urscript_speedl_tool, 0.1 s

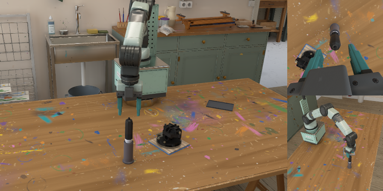R -36 547 1125, 0 100 0, -100 0 2, 59. Camera 775, 1 39 92, 100 -4 0

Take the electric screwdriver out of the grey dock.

speedl(in_tool([0.001, -0.001, 0.054, 0.00, 0.00, -0.32]), a=5)
rq_move(121)
